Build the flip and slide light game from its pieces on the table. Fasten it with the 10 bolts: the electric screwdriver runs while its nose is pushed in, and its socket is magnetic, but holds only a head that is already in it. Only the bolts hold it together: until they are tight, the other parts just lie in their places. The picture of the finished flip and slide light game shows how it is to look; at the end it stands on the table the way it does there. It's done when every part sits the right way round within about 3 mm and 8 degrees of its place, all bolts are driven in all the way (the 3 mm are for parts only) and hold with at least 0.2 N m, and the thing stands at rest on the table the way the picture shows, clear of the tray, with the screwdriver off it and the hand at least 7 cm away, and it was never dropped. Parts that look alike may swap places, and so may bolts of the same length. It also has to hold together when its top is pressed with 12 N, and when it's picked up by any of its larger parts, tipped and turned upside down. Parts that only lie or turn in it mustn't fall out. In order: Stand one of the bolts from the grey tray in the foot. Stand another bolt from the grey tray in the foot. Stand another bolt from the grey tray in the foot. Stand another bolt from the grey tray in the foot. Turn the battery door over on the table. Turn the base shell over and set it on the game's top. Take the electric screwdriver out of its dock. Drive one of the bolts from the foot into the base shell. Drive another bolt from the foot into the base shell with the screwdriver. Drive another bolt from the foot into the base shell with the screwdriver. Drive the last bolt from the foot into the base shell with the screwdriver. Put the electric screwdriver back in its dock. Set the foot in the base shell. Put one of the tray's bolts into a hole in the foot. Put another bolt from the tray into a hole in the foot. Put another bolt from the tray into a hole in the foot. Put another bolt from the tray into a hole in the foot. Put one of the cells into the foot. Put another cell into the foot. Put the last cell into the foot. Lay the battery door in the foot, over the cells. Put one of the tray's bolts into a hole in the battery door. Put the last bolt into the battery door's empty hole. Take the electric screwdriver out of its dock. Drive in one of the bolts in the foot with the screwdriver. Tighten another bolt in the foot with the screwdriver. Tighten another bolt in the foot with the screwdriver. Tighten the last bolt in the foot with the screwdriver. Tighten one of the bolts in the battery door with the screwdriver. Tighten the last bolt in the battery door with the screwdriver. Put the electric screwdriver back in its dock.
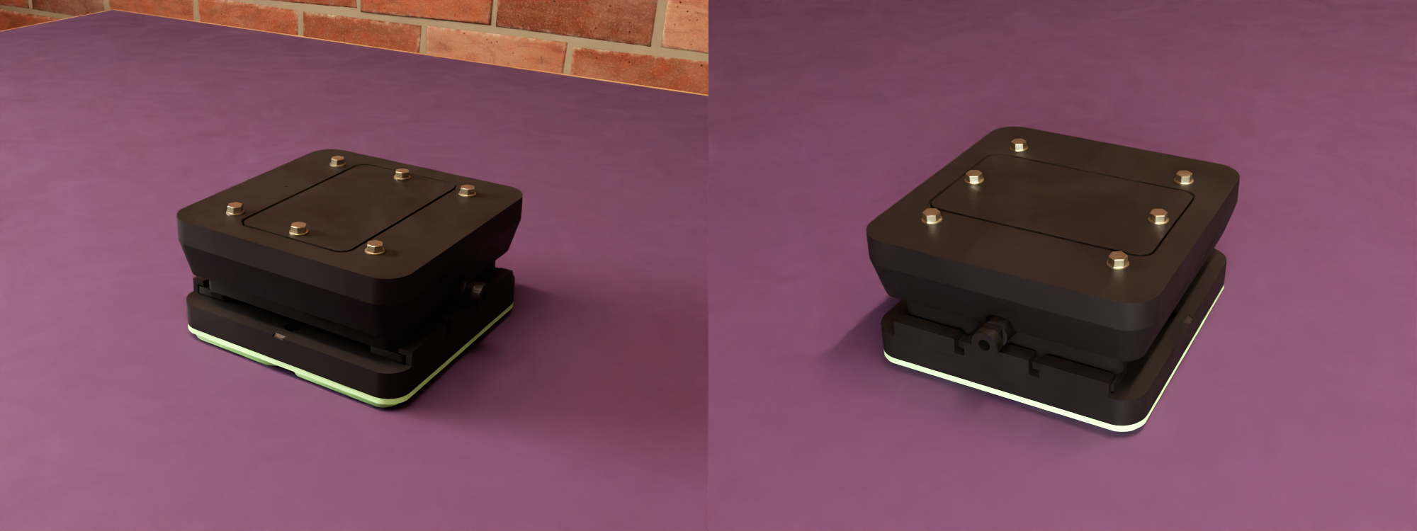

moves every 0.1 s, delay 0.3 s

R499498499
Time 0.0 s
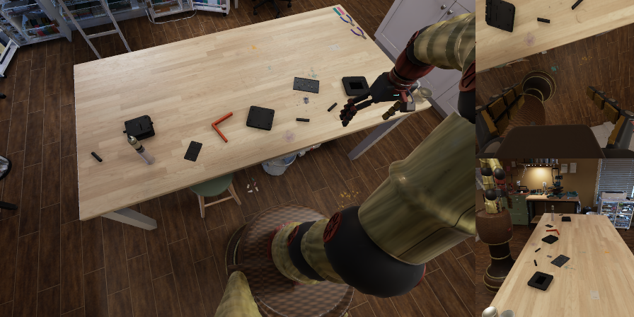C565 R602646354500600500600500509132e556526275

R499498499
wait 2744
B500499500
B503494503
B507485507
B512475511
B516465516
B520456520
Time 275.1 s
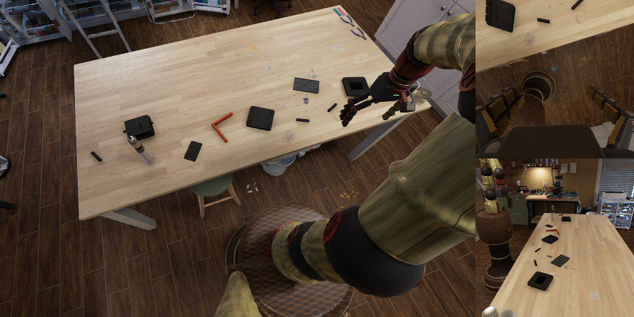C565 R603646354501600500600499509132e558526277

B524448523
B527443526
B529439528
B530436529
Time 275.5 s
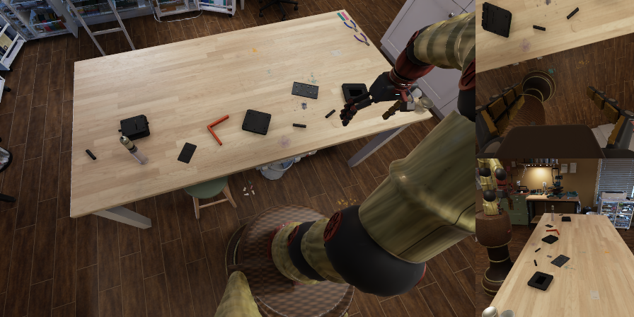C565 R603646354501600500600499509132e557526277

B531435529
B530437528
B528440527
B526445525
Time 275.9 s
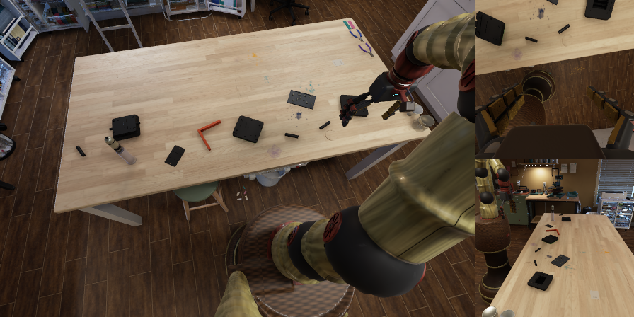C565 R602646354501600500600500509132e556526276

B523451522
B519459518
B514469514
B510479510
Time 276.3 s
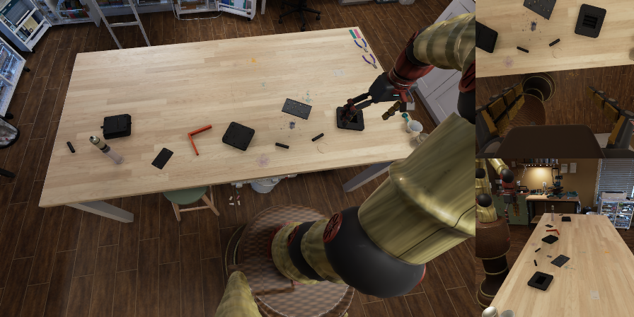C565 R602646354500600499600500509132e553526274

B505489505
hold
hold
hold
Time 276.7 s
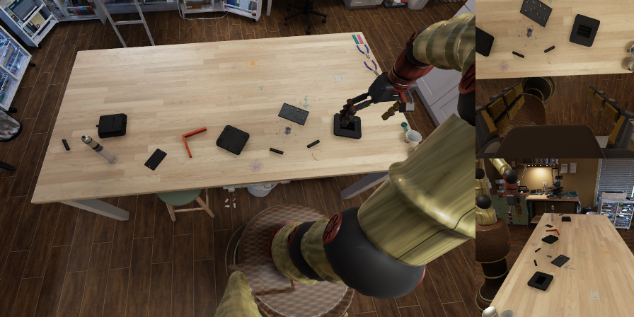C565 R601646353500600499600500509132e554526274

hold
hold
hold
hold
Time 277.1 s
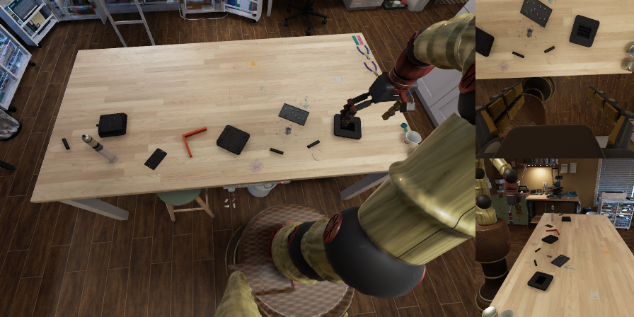C565 R603646354500600500600500509132e557526276

hold
hold
hold
hold
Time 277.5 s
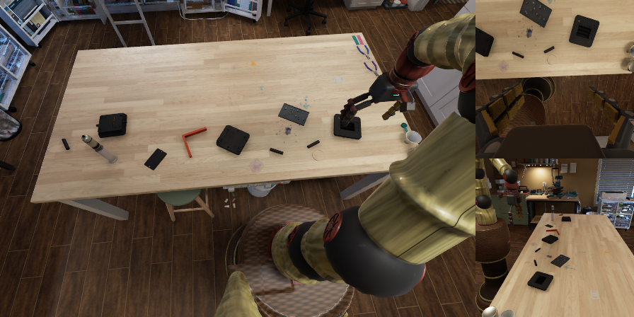C565 R602646354500600500600500509132e556526275

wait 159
R499494499500499500500
R497490501500497500500
R493489510500489499500
R488492519500479499460
R484494529500470499460
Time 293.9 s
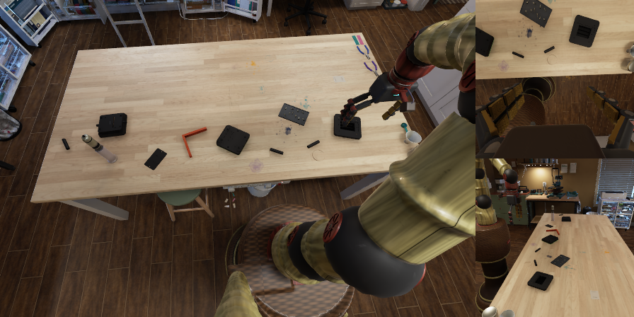C565 R602646354500600499600500510132e556526275

R482495534501465499460
R481496536501463499500
R480497535502462499500
R480498535502462499460
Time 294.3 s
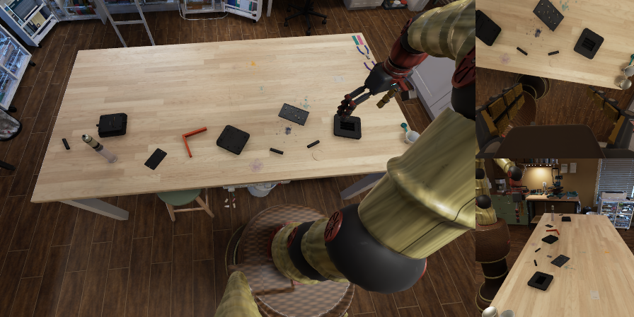C565 R598642363502600499591499542132e556527281

R480498536502463500460
R480498537502463500460
R481498537503463500460
R480500536503462500460
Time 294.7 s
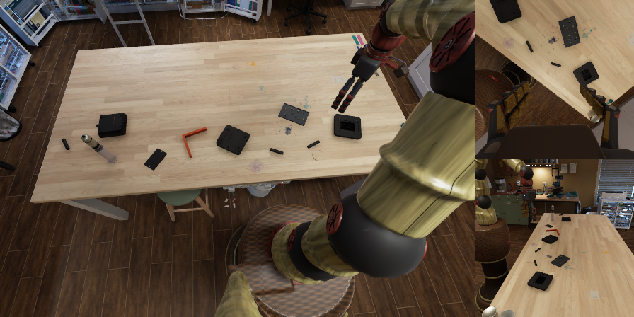C565 R590642378503600501556497583101e556529289

R480501535503462500460
R480505536502462501460
R480510536502463501460
R480519536502463501463
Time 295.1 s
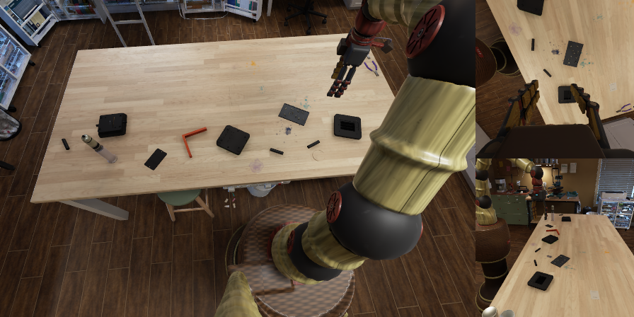C565 R582642394501600504505495600064e555533298

R480526535503463501500
R481534532502466501500
R482540528502470501500
R484546524502475501500
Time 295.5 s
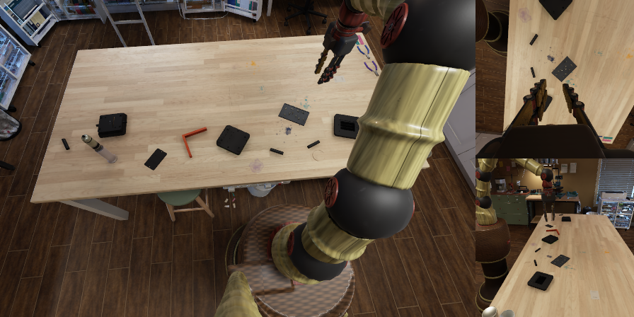C565 R576647407497600505460494591032e555538308

R488549520502479501500
R491551515502483501500
R493552511502486501500
R494552508501489501500
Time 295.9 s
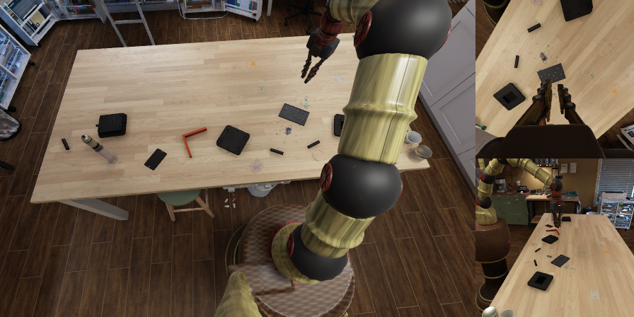C565 R568666421493600504422492562013e556552325

R495550508501491501500
R496551506501493500500
R498552505501495500500
R498551502501496500500
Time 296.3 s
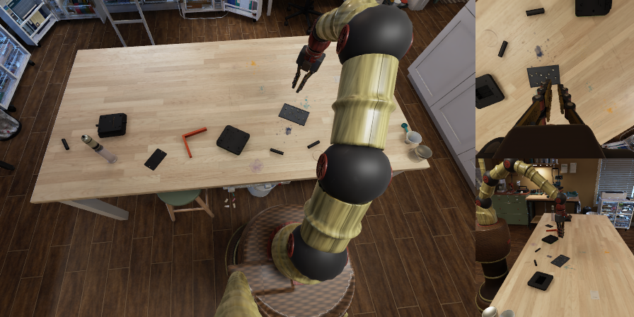C565 R565685426491600504412491547013e556561333

R499549501
R499546499501499500500
R500542499
R500528498501500500500e501529508
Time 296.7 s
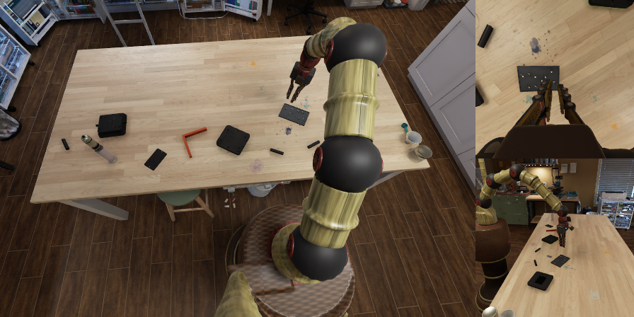C565 R563709429490600503408490538013e557577343

R500514498
R500503498
R500499500
R500502500
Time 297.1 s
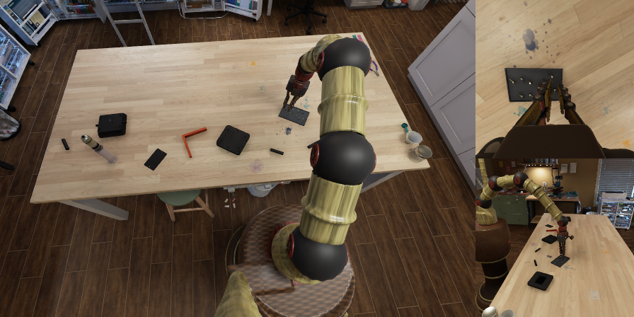C565 R563722429490599503408490537013e557584346

hold
hold
R500498499
hold
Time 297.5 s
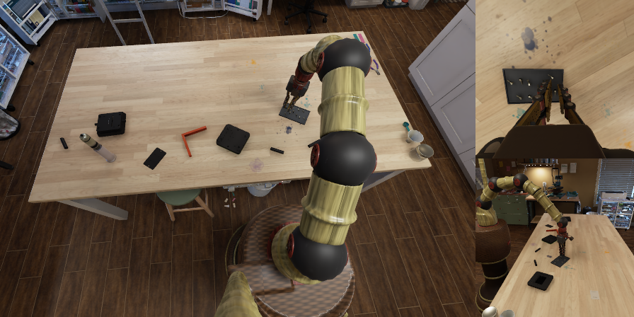C565 R563723429490599503408490537013e557585347

hold
hold
hold
hold
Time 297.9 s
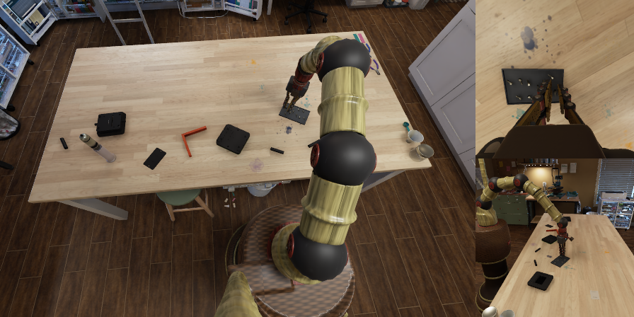C565 R563723429490599503408490537013e557585347

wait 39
R500498500
R501501505
R503503510
R504506514
R504506514500501500500
R503503509
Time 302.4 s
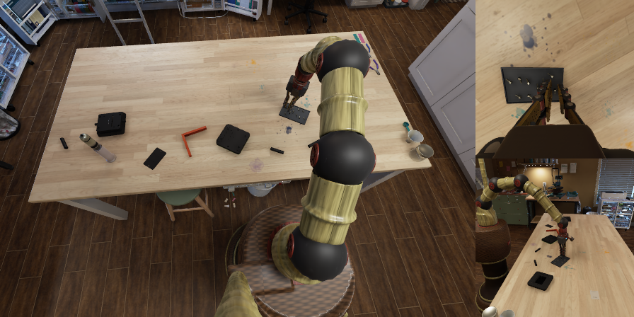C565 R563724431490599503408490537013e558586348

hold
hold
hold
hold
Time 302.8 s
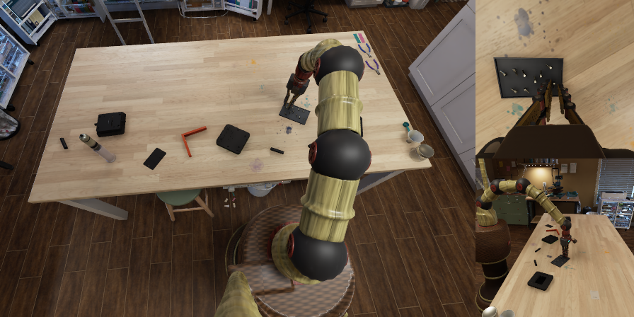C565 R565726435490599503408490538013e558591350

hold
hold
hold
hold
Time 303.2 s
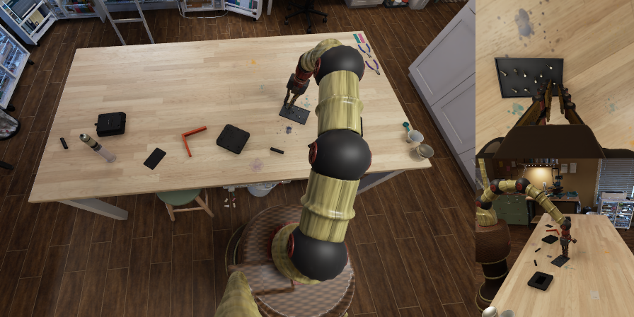C565 R565726435490599503408490538013e558591350

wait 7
R500500499
R500501499
R500503499
R500503500
R500503499
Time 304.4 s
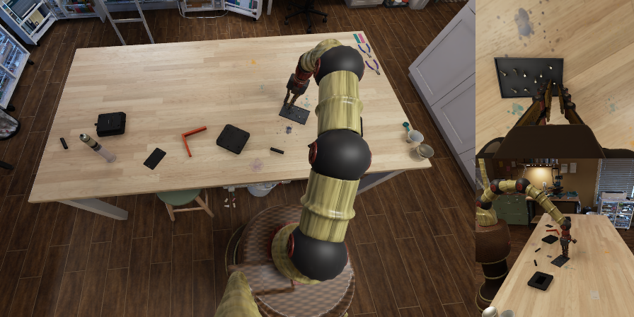C565 R565727435490599503408490538013e558592350

R499502499
R499501498
R499501498
hold
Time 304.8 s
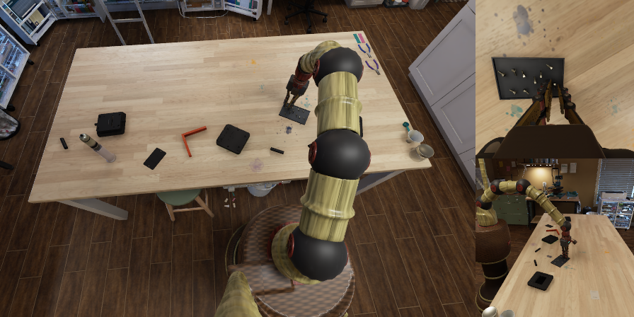C565 R565728435490599503408490538013e559593351

R499500499
R499500499
R500498499
hold
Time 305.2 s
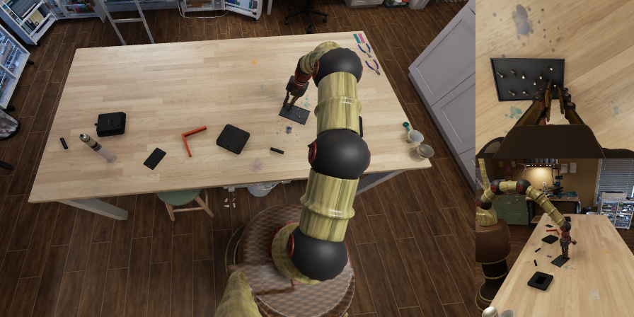C565 R565729435490599503408490538013e558594351

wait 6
R500499499500500500494
hold
hold
hold
R499498499
R499498499
hold
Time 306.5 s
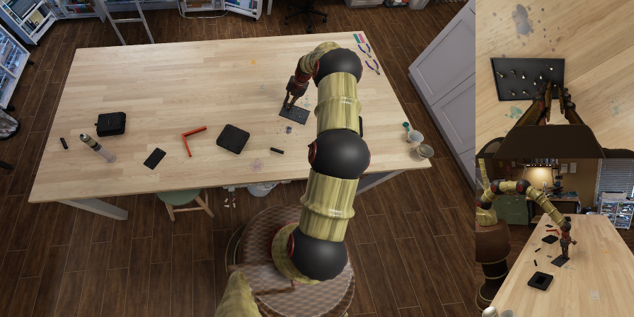C565 R565729435490599503408490538012e559594351

R500498499500500500497
hold
hold
hold
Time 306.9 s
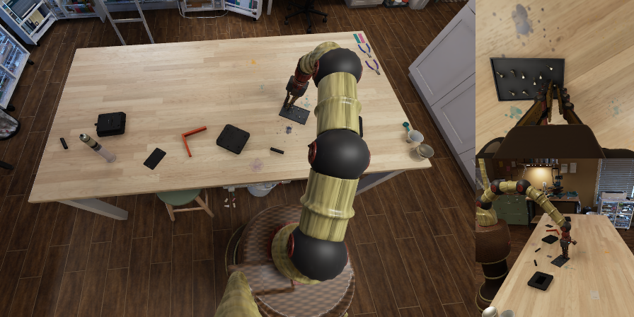C565 R565729435490599503408490538009e559594351

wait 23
R499494499
R499489498
R494480496501505500500
R487473493500513500500
R477471491500524499500
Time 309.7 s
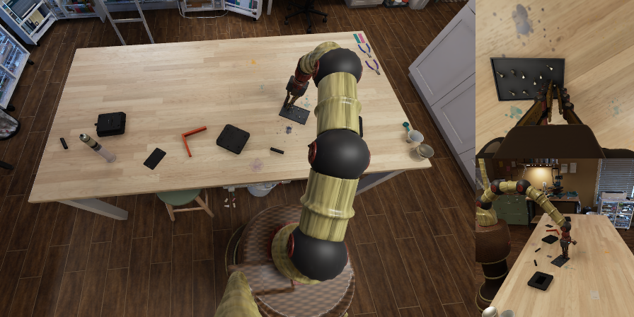C565 R565728435490599503408490538008e558592350

R469477488499532499500
R463485486499537499500
R463489487499538499500
R463492487499538500500
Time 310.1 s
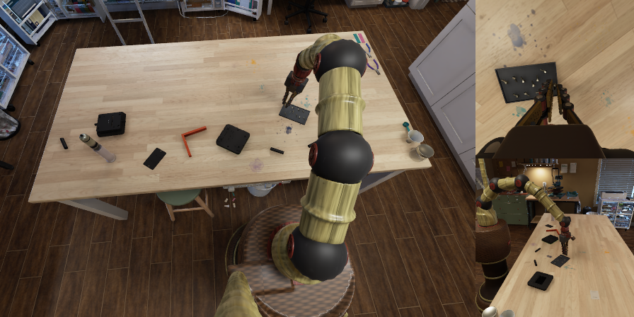C565 R558719433492600506420490559008e553582346

R464494487499538500500
R464495487498538500500
R463494487498538500500
R462495488499539501500
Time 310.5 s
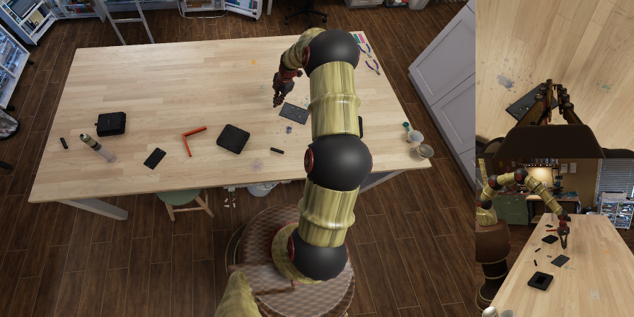C565 R544715428497600508461491592008e543575342

R462497487499539501500
R462499487499538501500
R462499487499538501500
R462499487499539501500
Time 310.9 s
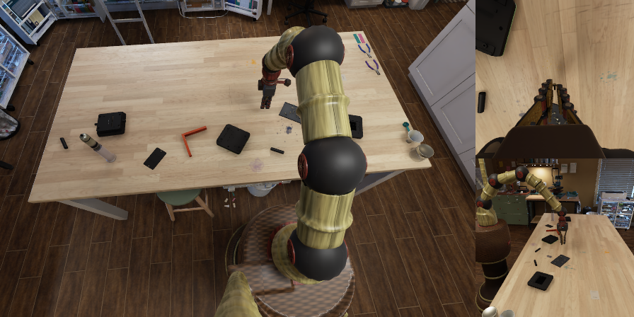C565 R528714423501600507514493599008e534573340

R462498487499539501500
R461498486499538501500
R461497486499538501500
R462498486499538502500
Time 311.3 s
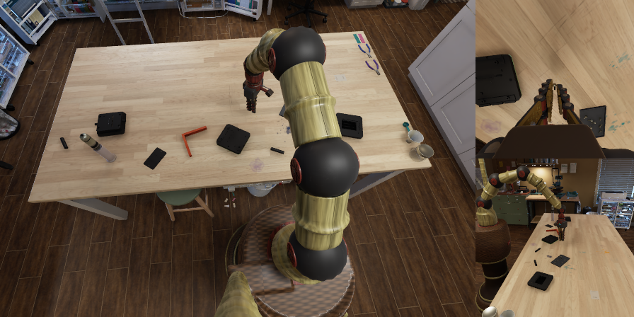C565 R514714418504600505558494581008e527573339

R463498487499539502500
R463498487500539502500
R462498488500538502500
R462498488500538502500
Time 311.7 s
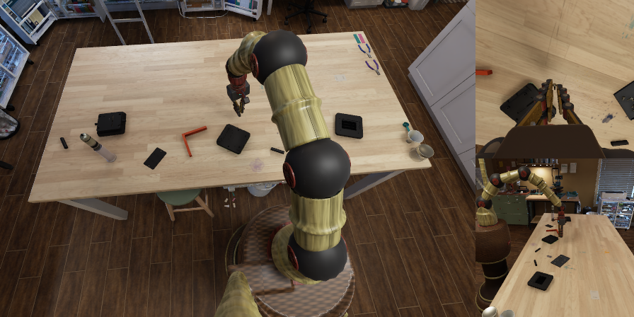C565 R498714413505600502592495540008e518573337

R462498489500538501500
R462498490500538501500
R462499490500538502500
R462500489501539502500
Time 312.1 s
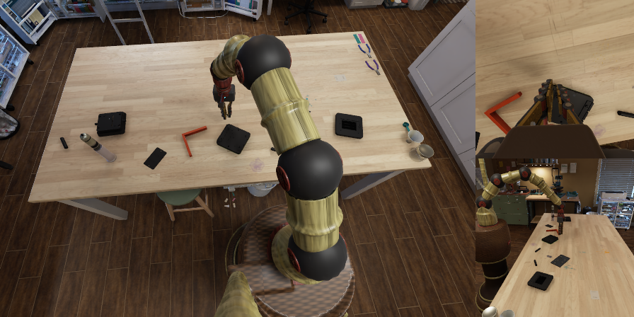C565 R480714408504600499598496479008e508575335

R462499489501538501500
R465501489501535501500
R471504490501531501500
R481505493501521501500
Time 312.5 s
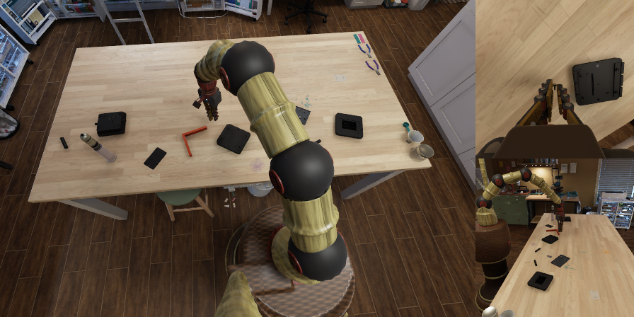C565 R464714405502600499573498431008e500577333

R492504496500510501500
R499502499500503501500
R501502500500501501500
R501501500
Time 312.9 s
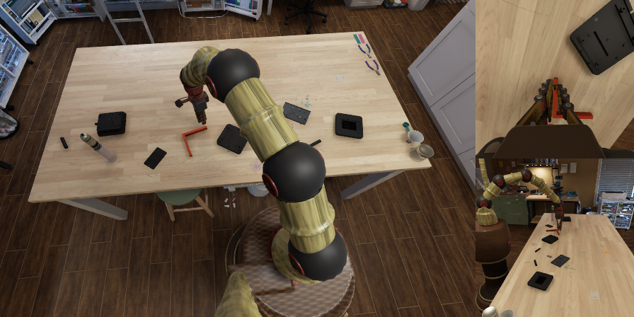C565 R453716402502600499543499410008e496579332

R501501499
R501500499
hold
hold
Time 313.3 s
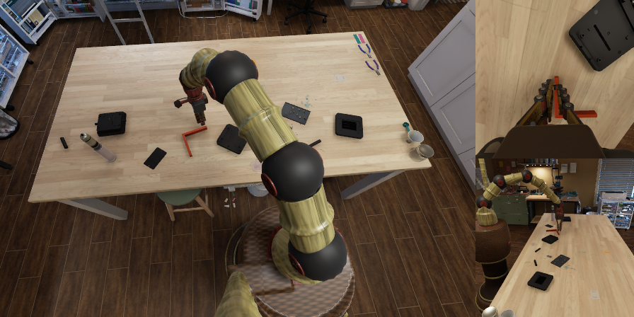C565 R453718402501600499541499409008e496580332

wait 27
R501498499500501500500
hold
hold
hold
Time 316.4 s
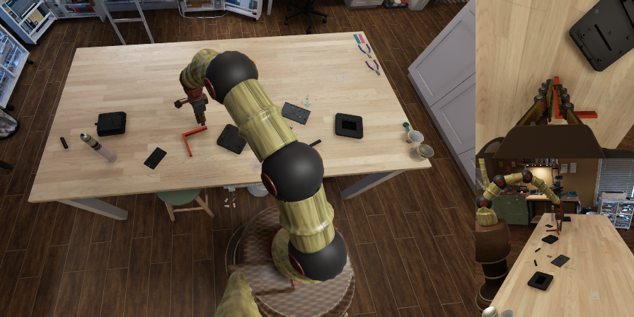C565 R453718402501600499541499409008e496580332

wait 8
R500499498
R498503497501499500500
R496507495501498500500
R494509494500498500500
R494506495
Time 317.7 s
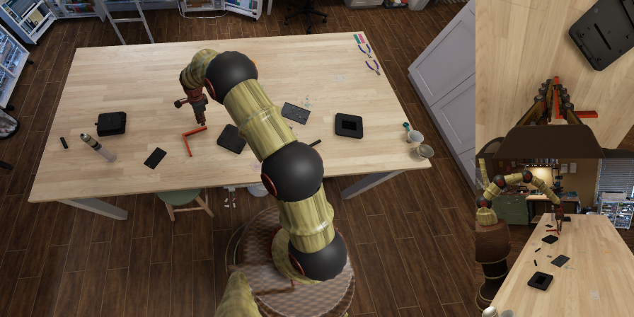C565 R452719402501600499541499409008e495581332

R497502497500499500500
hold
hold
hold
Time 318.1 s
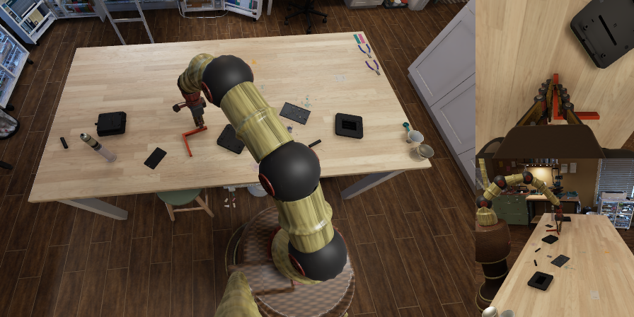C565 R450722400501600499543499410008e494583332

hold
hold
hold
hold
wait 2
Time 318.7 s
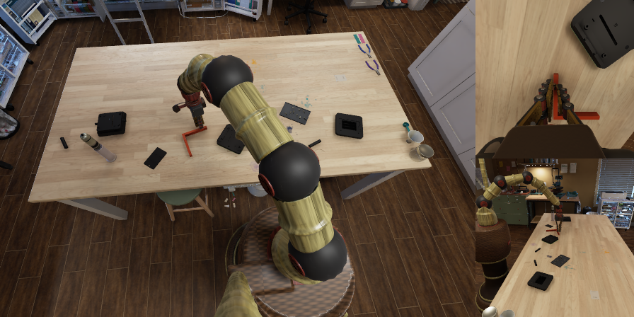C565 R450722400501600499543499410008e493583332

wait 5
R501499499
R501500499
R501501499
R501502499
R501502499
R501501499
R501500499
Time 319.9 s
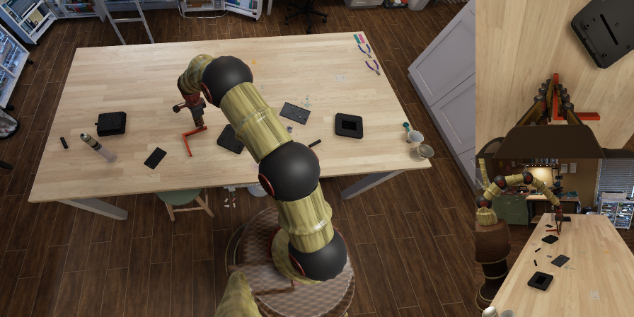C565 R450723400501600499543499410008e493584333

R501500499
R501501499
hold
R502500499
